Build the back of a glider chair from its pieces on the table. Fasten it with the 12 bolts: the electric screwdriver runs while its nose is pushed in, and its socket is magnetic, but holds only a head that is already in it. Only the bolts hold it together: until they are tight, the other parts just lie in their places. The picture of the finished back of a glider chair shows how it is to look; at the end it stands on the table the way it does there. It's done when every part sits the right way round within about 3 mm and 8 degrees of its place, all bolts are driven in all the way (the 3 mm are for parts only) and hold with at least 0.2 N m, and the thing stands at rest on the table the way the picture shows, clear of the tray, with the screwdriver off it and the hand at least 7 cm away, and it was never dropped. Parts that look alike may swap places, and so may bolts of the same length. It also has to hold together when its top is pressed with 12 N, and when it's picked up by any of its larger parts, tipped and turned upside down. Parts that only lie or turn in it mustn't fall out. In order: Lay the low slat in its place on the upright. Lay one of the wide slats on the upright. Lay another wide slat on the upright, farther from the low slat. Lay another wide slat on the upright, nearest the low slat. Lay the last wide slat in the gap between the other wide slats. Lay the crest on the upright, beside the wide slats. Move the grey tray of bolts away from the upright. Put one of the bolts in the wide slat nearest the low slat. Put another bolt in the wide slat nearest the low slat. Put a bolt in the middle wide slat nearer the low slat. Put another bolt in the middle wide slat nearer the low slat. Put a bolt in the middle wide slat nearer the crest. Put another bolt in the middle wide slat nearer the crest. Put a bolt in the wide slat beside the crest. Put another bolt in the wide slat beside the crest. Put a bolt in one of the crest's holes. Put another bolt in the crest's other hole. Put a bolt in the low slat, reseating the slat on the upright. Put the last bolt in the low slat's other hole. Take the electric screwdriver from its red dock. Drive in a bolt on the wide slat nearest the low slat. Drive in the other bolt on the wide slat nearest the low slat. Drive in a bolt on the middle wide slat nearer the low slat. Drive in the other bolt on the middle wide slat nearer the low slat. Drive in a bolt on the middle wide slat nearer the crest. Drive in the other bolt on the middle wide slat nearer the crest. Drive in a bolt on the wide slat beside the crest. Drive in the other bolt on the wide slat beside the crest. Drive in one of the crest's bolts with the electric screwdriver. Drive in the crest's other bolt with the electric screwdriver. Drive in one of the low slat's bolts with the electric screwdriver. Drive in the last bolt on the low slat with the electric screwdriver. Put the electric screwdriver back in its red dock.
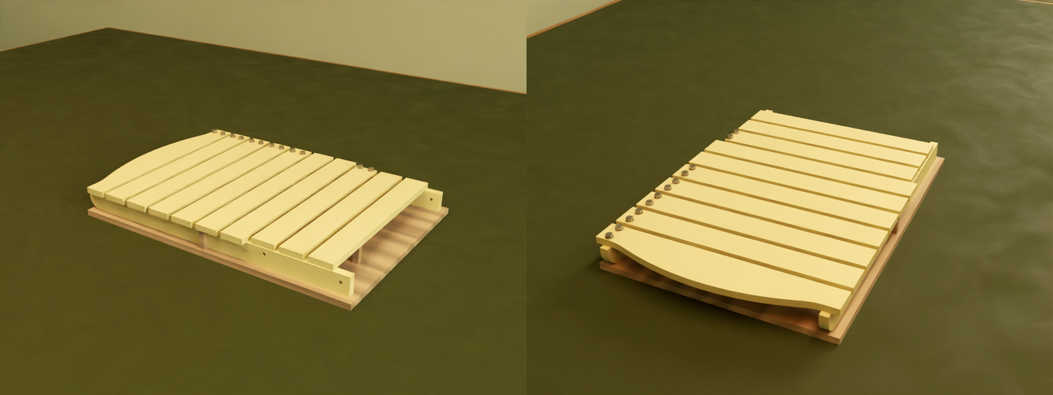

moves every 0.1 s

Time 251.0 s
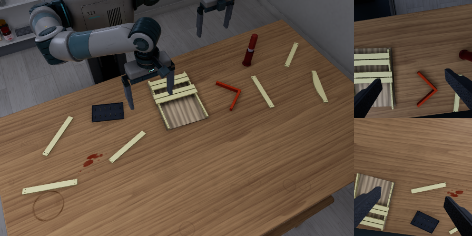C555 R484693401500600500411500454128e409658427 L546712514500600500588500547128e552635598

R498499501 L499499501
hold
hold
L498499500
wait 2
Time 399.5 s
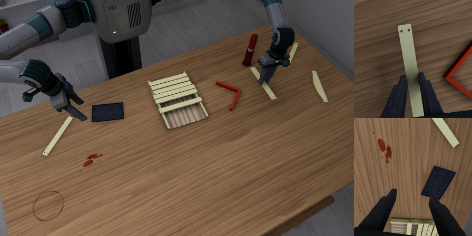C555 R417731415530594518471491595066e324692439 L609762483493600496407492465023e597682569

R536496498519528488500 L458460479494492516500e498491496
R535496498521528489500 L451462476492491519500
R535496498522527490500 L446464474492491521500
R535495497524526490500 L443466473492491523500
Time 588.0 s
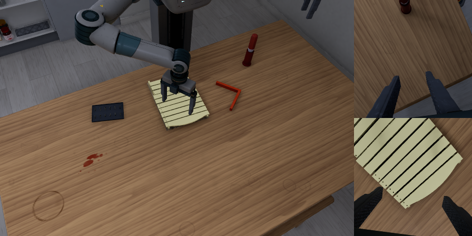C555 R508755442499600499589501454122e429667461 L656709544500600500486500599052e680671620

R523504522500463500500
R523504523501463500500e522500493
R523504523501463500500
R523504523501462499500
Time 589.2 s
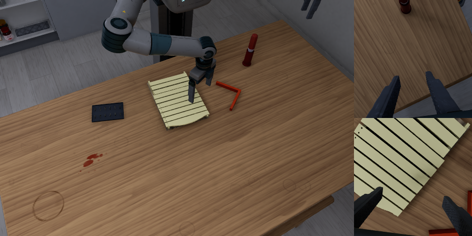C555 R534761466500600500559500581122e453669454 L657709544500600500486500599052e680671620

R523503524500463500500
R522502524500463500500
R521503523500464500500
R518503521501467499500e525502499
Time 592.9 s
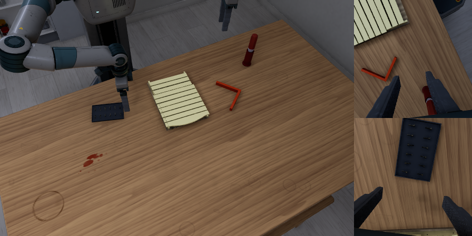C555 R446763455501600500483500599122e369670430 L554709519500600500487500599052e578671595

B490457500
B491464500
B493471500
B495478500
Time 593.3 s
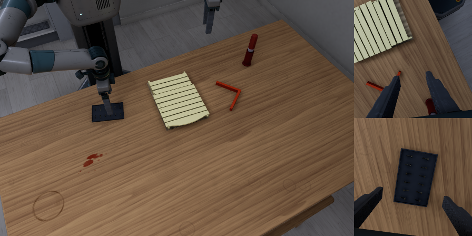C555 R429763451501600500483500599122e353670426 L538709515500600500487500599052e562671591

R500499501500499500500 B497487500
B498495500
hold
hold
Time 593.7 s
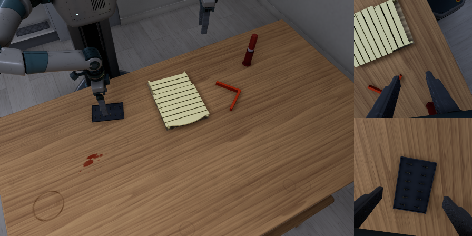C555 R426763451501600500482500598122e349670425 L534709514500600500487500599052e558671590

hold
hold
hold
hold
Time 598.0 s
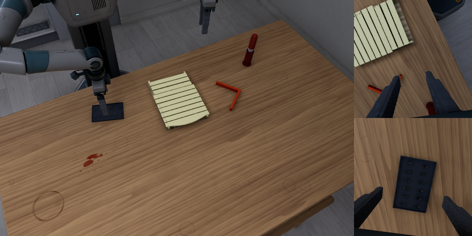C555 R426763451501600500482500598122e349670425 L535709514500600499487500599052e559671590

R499503500
R499507501
R499513501500501500500
R500519501
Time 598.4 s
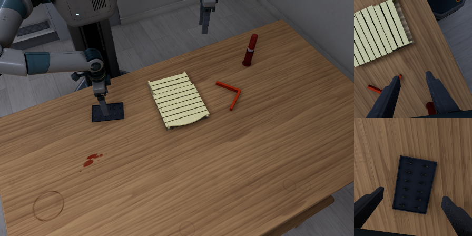C555 R426766451500600500482500598118e350672425 L535709514500600499487501599052e559671590

R499523501500502500500
R499525501
R498524500
R498522501499501499500
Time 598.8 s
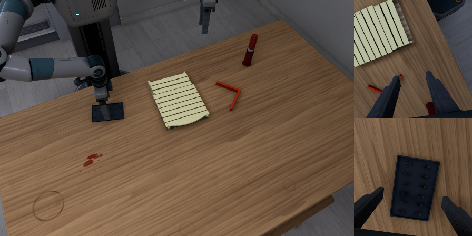C555 R426774451500600501484499599118e351678424 L535709514500600499487500599052e559671590

R498518501
R498515501
R498511501500500500500
R499508501
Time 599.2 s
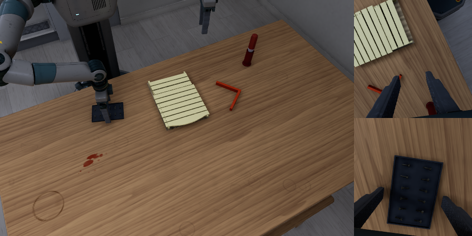C555 R426780451501600500485500599118e351682424 L535709514500600499487501599052e559671590

R499505501
R499503500
hold
hold
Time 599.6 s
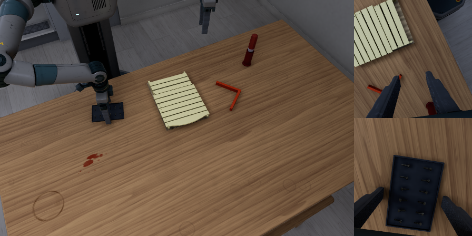C555 R426782451500600500485500599118e352683425 L535709514500600499487500599052e559671590

R499499500500500500460
R499499501500500500460
R499499501500500500460
R499499500500500500490
R499499500500500500490
R499499500500500500490
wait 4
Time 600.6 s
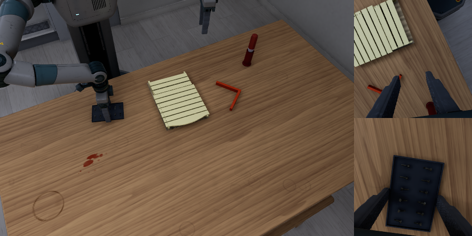C555 R426782451500600500485500599096e352683425 L535709514500600499487500599052e559671590

hold
hold
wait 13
L498499500500499500496
R499497501e501496500 L496501497500496500500
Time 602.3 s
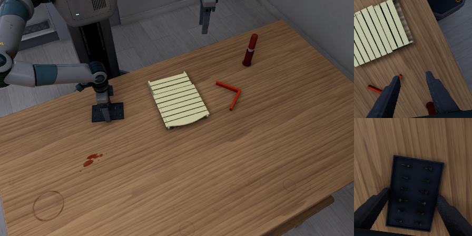C555 R426782451500600500485500599096e352683425 L535709514500600499486500599051e559671590

R499494501 L493504493500492500500e500501491
R499489501e500491500 L489508488500487500496
R500483501 L485513483500481500500e500506478
R500476499 L482515477500474500496
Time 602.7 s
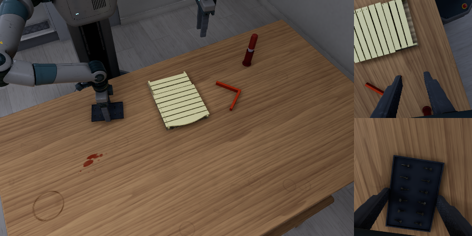C555 R426780451500600500485500599096e352681424 L532712510500600500472500596044e559670586

R499473500 L479520472500469500500
R498471498 L477521468500465500496
R496472495e494482500 L475522468500463500500
R492476490 L474523467499463500500
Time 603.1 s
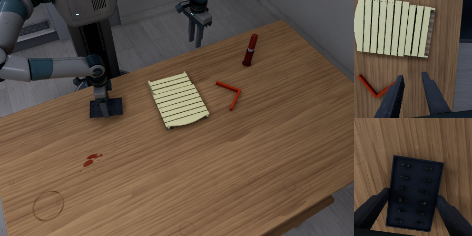C555 R426772450500600500485500599096e350676424 L524720499500600500436499576036e558673574

R489477482 L474523466499463499500
R483482473 L475525465499463499500
R479484464 L475524464499463500500
R475487458 L475524465500462500500
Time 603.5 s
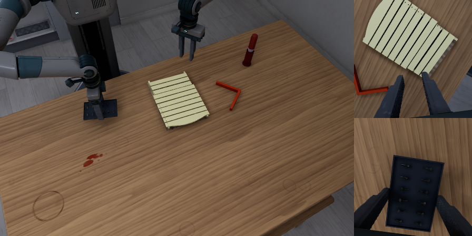C555 R421766441500600500484500599096e342672424 L516729486500600500408500540036e555675560

R474488457 L475524466500462500500
R473490457e471496504 L475524466499463500500
R474491459 L476523466499463500500e485510462
R478493464 L476524466499463500500
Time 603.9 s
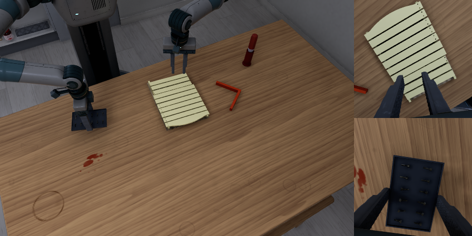C555 R411763426500600501484500599096e330671426 L507738474500600501400500494036e551680545

R483493470 L477522466499463499500
R487496479 L477526467499463499500
R491497486 L477525467499463500500
R495496493 L477524468499464500500
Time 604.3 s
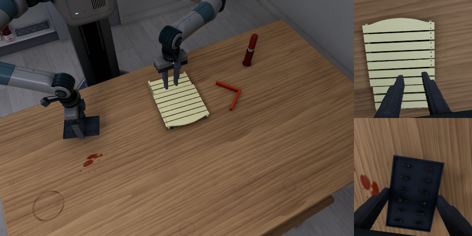C555 R406763416500600500484500599096e325670426 L498747461500600501414501450036e544684532

R498496498 L479522470499466500500
L481519475499471500500
L485515480499476500500
L488510486499483500500
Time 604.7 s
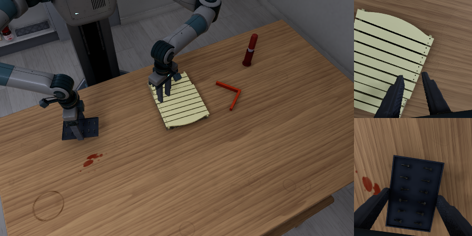C555 R406763415500600500485500599096e325670427 L492754450500600501439501421036e537689523

L492507492499489500500e491502488
L496503496499494500500
hold
hold
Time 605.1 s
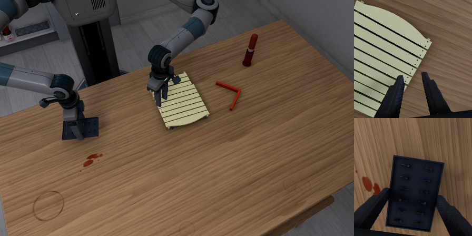C555 R406763416500600500485500599096e325670427 L489757448500600500447500415036e535689520

L500499502500500500500
hold
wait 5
R500499501
R500502501
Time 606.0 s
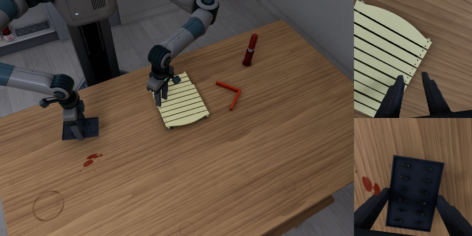C555 R406763415500600500485500599096e325670427 L489757448500600500447500415036e535689520

R500508501
R500513501
R500518501
R501520501
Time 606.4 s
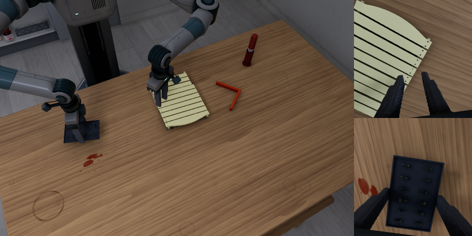C555 R406770415500600500485500599096e326674426 L489757448500600500447500415036e535689520

R500520502
R501519502
R500518502
R500515501
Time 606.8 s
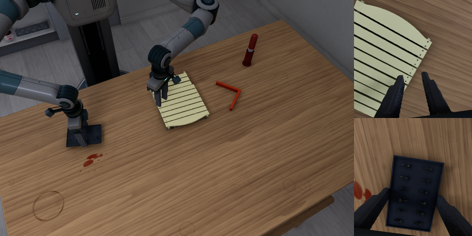C555 R406778415500600500485500599096e327679426 L489757448500600500447500415036e535689520

R499510501
R500505501
R500501501
R500500501
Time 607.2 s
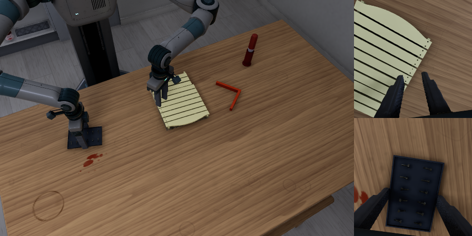C555 R406781415500600500485500599096e328681426 L489757448500600500447500415036e535689520

R500499501
R500499501
hold
hold
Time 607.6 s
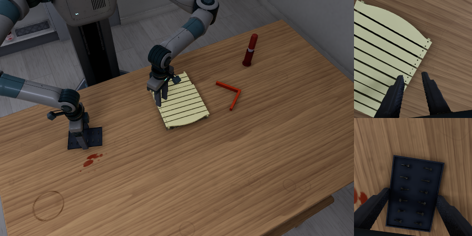C555 R406782415500600500485500599096e328682426 L489757448500600500447500415036e535689520

R499497502
R499499501500501500520
hold
hold
hold
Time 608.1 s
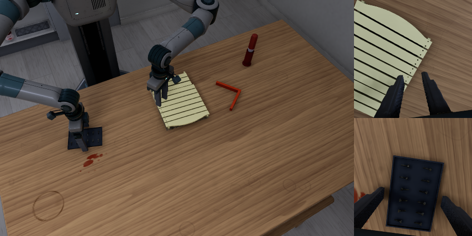C555 R406782415500600500485500599116e328682426 L489756448500600500447500415036e535689520

hold
R500500502
hold
hold
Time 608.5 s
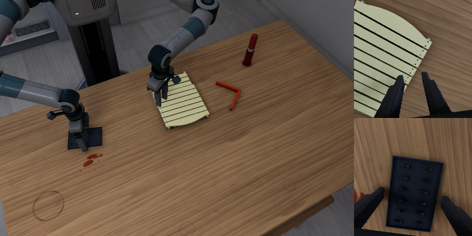C555 R406782415500600500485500599116e328682426 L489757448500600500447500415036e535689520

R500499501
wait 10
R500498501
R500495501
R500490501
R500484502e500490500
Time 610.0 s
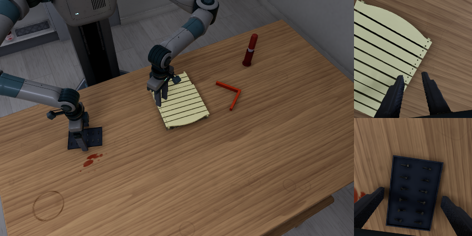C555 R406781415500600500485500599116e328681426 L489757448500600500447500415036e535689520

R501477502500500500494 Le498501498
R503470501e501483500
R505468501 Le499505498
R507466501e504481500
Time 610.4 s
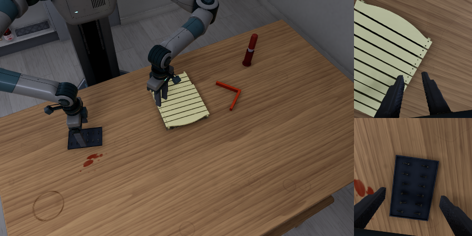C555 R407771415501600500485500599110e327676426 L489756448500600500447500415036e535688520

R506473503500500500500
R506478502
R505486502
hold
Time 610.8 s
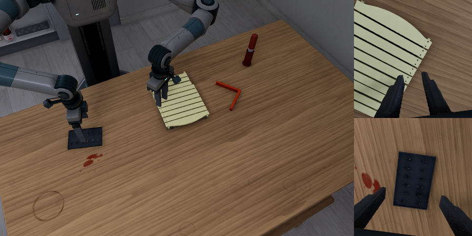C555 R409764416501600500485500599110e328671426 L490756448500600500447500415036e535690520

hold
R500499501
hold
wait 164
R500499501500500500493
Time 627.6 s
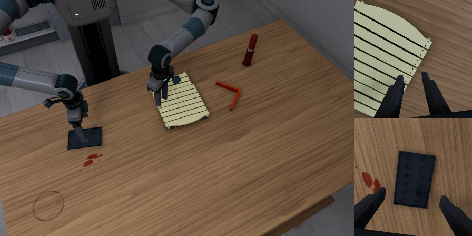C555 R409763416501600500485500599110e328671426 L489757448500600500447500415036e535690520

R500499501499498500500
R500500502498495500500
R501502502496490500493
R502503502494484501500
